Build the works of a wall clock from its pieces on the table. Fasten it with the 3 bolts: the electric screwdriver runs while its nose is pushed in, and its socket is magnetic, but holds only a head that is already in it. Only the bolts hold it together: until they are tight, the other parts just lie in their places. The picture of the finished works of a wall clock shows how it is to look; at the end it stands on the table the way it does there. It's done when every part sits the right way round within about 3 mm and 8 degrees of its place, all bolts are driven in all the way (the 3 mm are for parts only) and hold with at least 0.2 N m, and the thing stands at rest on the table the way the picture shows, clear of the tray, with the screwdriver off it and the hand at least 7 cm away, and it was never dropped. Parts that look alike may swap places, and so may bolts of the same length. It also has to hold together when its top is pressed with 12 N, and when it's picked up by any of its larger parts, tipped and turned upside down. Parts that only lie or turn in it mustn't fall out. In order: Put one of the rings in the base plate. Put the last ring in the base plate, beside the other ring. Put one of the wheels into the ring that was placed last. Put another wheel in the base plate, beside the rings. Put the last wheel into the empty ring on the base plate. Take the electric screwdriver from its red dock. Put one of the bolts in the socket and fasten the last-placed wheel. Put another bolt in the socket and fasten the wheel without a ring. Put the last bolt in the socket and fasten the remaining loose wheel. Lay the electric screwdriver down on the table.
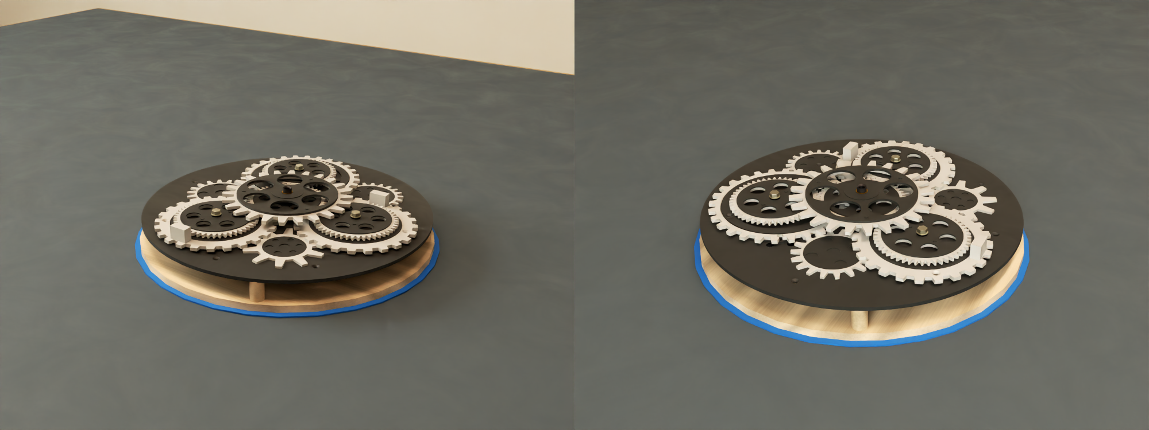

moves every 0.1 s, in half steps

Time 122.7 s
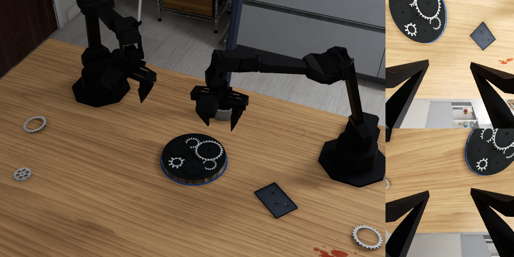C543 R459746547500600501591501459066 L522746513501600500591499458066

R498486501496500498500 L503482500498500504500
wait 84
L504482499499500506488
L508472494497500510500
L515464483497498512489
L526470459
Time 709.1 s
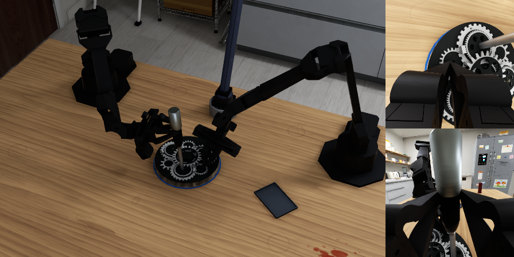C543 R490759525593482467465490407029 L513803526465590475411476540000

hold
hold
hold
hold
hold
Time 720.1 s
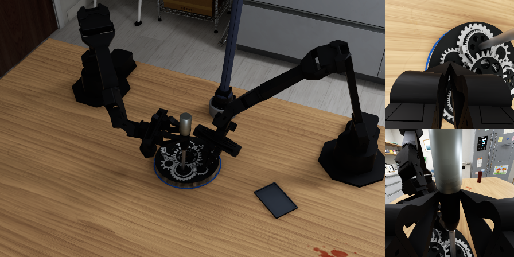C543 R496761521593497464464496407029 L513803525465590475411477540000

hold
hold
hold
hold
hold
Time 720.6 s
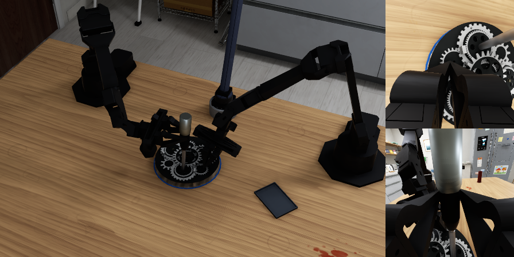C543 R496761521593497464464496407029 L513803525465590475411477540000

hold
hold
hold
hold
hold
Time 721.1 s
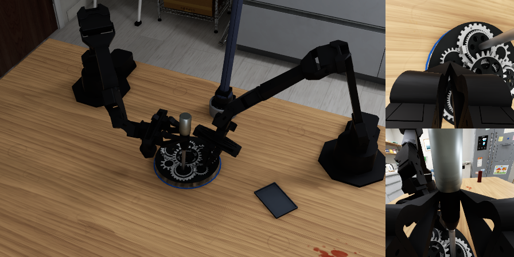C543 R496762521593497465464495407029 L513803525465590475411477540000

hold
hold
hold
hold
hold
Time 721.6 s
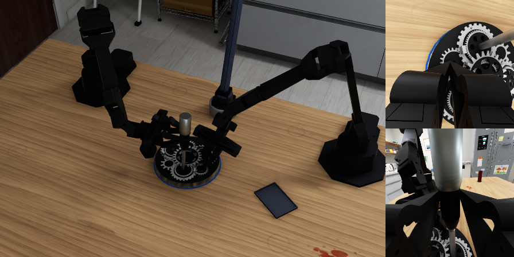C543 R497762521594497465465495407029 L513803525465591475411477540000

hold
hold
hold
hold
hold
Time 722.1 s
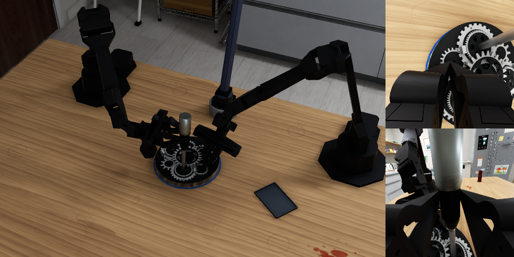C543 R497762521594498465465495407029 L513803525465591475411477540000

hold
hold
hold
hold
hold
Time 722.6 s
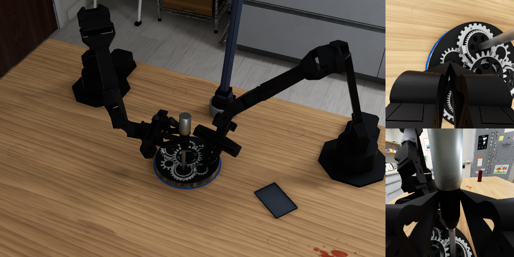C543 R497763521594498465465495407029 L513803525465591475411477540000

hold
hold
hold
hold
hold
